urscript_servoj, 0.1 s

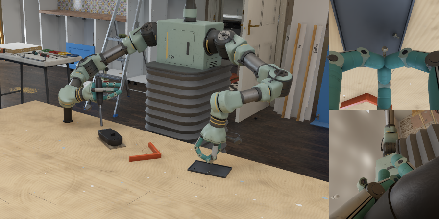R joints 50 44 -70 78 -42 104 -76, 411 -120 220, -40 88 26, -86 -26 -44, 27, tips 0 27 135, 13 13 156, -16 9 156. L joints 51 65 -62 94 -125 90 47, 467 399 42, 6 -18 -98, 66 75 -9, 0, tips 0 9 131, 7 -4 131, -7 -4 131. Torso joints 356. Base. Camera 1760 1157 689, -77 -57 -29, -60 80 3
servoj([0.8701, 0.7643, -1.2245, 1.3629, -0.7324, 1.8112, -1.3233]) # right
rq_move(207) # right
set_thumb([0.000, 0.027, 0.135]) # right
set_index([0.013, 0.013, 0.156]) # right
set_middle([-0.016, 0.009, 0.156]) # right
servoj([0.8899, 1.1308, -1.0831, 1.6405, -2.1764, 1.5662, 0.8235]) # left
rq_move(254) # left
set_thumb([0.000, 0.009, 0.131]) # left
set_index([0.007, -0.004, 0.131]) # left
set_middle([-0.007, -0.004, 0.131]) # left
set_torso([0.356])
set_base([0.000, 0.000, 0.0000])

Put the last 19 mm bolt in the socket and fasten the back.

servoj([0.8728, 0.7669, -1.2249, 1.3675, -0.7339, 1.8059, -1.3192]) # right
rq_move(204) # right
set_thumb([0.004, 0.036, 0.127]) # right
set_index([0.012, 0.009, 0.155]) # right
set_middle([-0.015, 0.005, 0.156]) # right
servoj([0.9259, 1.1021, -1.1146, 1.6246, -2.0887, 1.5477, 0.4227]) # left
rq_move(255) # left
set_thumb([0.000, 0.007, 0.130]) # left
set_index([0.004, -0.002, 0.129]) # left
set_middle([-0.004, -0.002, 0.129]) # left
set_base([0.000, 0.000, 0.0003])
